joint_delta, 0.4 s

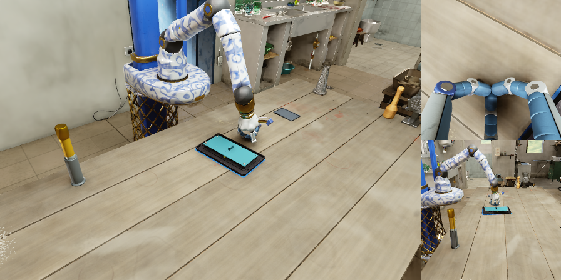R joints -2 52 -4 100 44 35 55, 535 82 3, 2 35 -94, -4 -94 -35, 2, tips 0 -9 132, 8 5 133, -8 4 132. Torso joints 531. Base. Camera 1141 -741 679, -60 56 -57, 67 75 4

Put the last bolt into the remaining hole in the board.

R499497499501499501501498t500504498i492496494m506497497
